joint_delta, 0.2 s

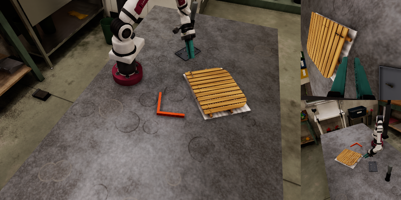R joints -59 43 108 -67 65 28, 306 210 73, 43 -49 -76, -63 44 -64, 15. Camera 403 -648 745, -23 56 -79, 93 38 0

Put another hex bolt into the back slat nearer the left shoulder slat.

R462525481470532342500
